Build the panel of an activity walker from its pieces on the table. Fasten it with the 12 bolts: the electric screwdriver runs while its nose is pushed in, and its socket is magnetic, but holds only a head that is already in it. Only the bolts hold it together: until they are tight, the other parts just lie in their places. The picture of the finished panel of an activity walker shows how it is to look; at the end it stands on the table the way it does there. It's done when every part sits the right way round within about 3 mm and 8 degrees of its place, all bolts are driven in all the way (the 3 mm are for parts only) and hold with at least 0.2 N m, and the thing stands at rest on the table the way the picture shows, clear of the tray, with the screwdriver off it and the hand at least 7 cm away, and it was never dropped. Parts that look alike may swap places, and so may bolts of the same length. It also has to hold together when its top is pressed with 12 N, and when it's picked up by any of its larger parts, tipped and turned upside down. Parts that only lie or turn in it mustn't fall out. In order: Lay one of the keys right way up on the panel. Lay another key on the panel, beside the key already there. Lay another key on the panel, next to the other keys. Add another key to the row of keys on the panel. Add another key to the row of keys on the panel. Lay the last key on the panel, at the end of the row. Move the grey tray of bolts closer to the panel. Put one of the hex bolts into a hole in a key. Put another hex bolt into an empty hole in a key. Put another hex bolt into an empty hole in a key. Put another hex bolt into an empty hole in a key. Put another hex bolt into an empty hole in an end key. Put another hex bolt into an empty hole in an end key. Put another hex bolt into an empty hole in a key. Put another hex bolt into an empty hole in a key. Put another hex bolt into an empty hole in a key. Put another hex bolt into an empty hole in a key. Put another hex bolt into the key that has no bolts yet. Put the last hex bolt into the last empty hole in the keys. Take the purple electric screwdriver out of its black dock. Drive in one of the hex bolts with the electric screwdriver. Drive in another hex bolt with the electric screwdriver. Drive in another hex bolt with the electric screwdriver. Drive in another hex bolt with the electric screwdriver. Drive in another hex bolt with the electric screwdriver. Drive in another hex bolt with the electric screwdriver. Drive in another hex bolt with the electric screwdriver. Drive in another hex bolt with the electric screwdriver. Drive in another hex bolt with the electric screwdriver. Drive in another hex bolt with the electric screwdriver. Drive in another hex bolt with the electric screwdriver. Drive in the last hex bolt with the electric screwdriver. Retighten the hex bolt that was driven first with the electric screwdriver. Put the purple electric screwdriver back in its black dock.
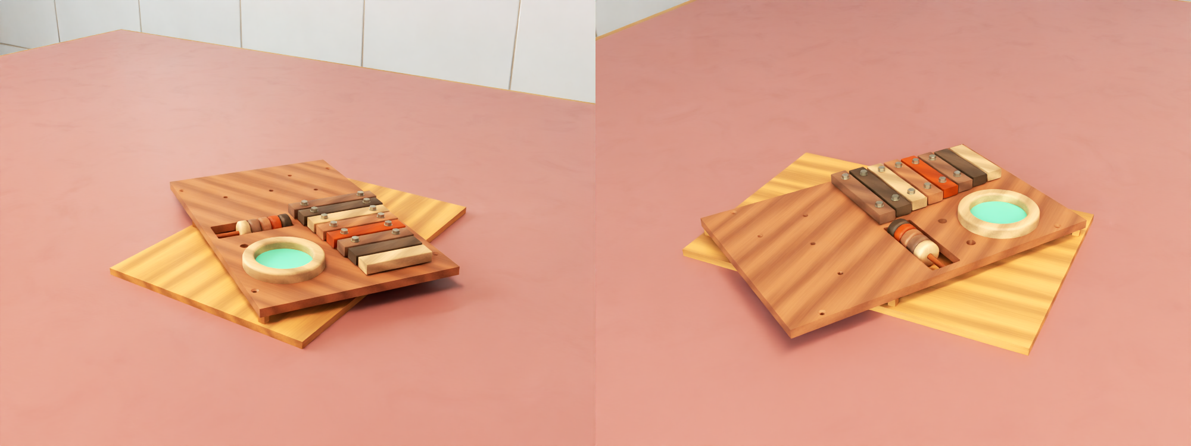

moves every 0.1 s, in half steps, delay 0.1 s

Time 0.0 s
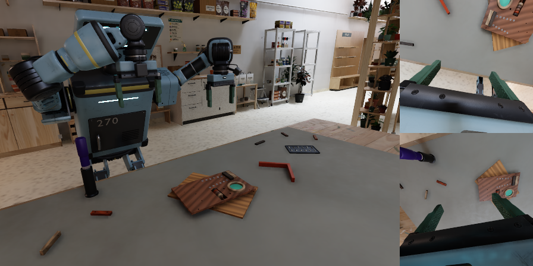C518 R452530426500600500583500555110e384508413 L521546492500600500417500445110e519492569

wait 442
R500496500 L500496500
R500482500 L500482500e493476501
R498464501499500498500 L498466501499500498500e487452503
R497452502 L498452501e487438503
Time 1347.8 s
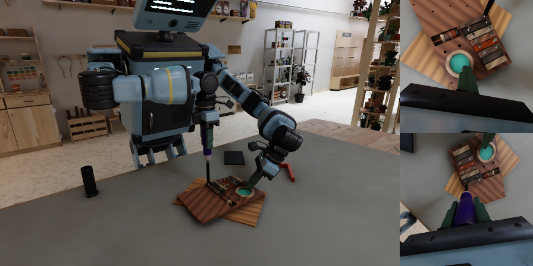C518 R504570433501600499538499408035e433515402 L539607423447584506512500599000e560548495

hold
hold
hold
hold
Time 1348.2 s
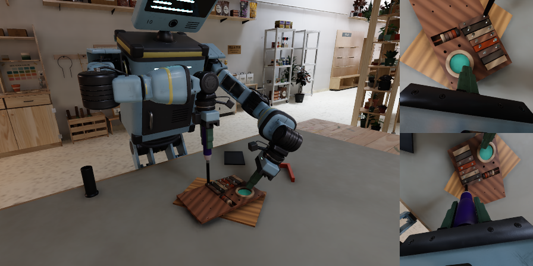C518 R504570433501600499538499408035e433515402 L539607423447584506512500599000e560548495

hold
hold
hold
hold
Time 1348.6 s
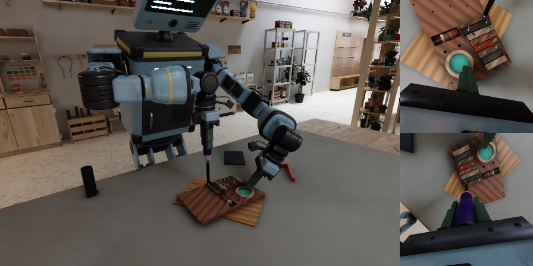C518 R504570433501600499538499408035e433515402 L539607423447584506512500599000e560548495

hold
hold
hold
hold
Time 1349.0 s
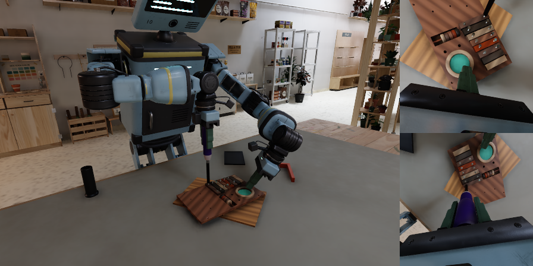C518 R504570433501600499538499408035e433515402 L539607423447584506512500599000e560548495

hold
hold
hold
hold
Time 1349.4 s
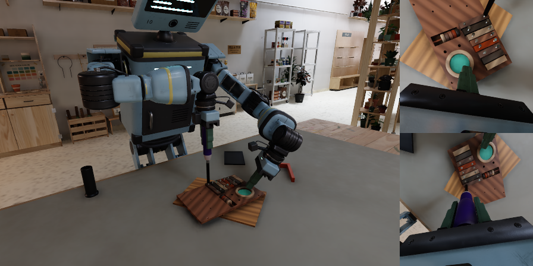C518 R504570433501600499538499408035e433515402 L539607423447584506512500599000e560548495

hold
hold
hold
hold
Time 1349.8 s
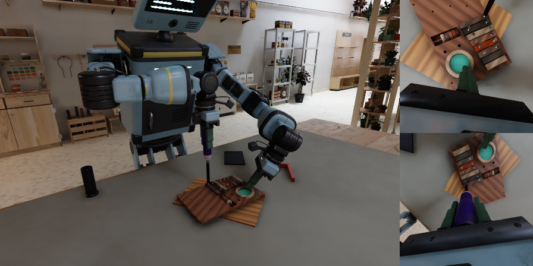C518 R504570433501600499538499408035e433515402 L539607423447584506512500599000e560548495

hold
hold
hold
hold
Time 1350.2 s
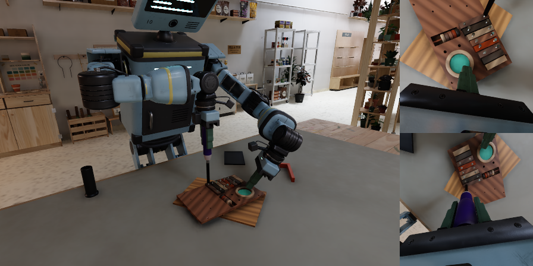C518 R504570433501600499538499408035e433515402 L539607423447584506512500599000e560548495

hold
hold
hold
hold
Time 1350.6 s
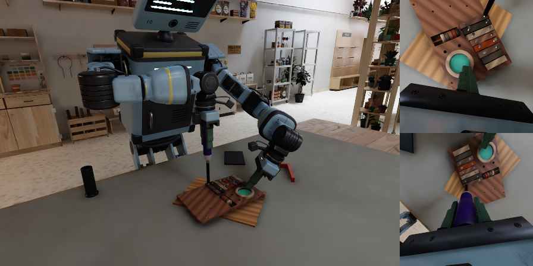C518 R504570433501600499538499408035e433515402 L539607423447584506512500599000e560548495

hold
hold
hold
hold
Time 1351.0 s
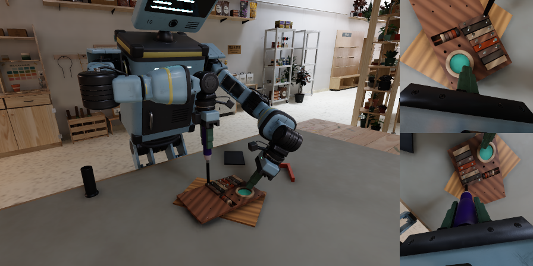C518 R504570433501600499538499408035e433515402 L539607423447584506512500599000e560548495

hold
hold
hold
hold
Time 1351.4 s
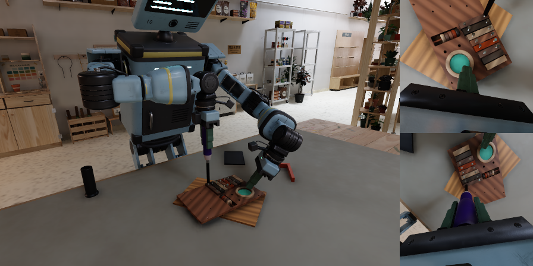C518 R504570433501600499538499408035e433515402 L539607423447584506512500599000e560548495

hold
hold
hold
hold
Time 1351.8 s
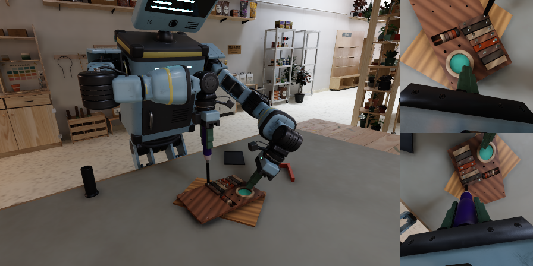C518 R504570433501600499538499408035e433515402 L539607423447584506512500599000e560548495

hold
hold
hold
hold
